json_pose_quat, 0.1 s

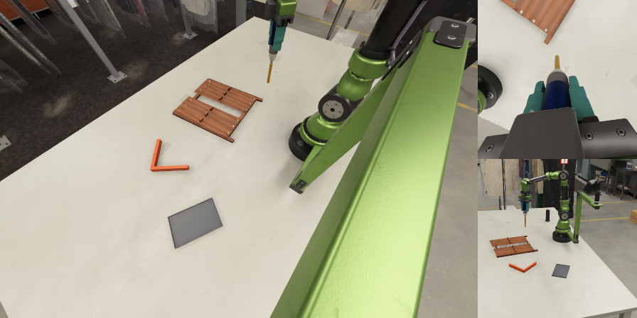R 291 -135 226, 0 0 -100, 78 -62 0, 34. Camera 19 448 528, 28 -38 -88, -80 -59 0
{"arm": {"position": [0.291, -0.135, 0.226], "rotation": [0.002, -0.900, -0.435, 0.000], "gripper": 0.034}}

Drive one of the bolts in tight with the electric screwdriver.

{"arm": {"position": [0.303, -0.092, 0.215], "rotation": [0.003, -0.878, -0.478, -0.004], "gripper": 0.001}}
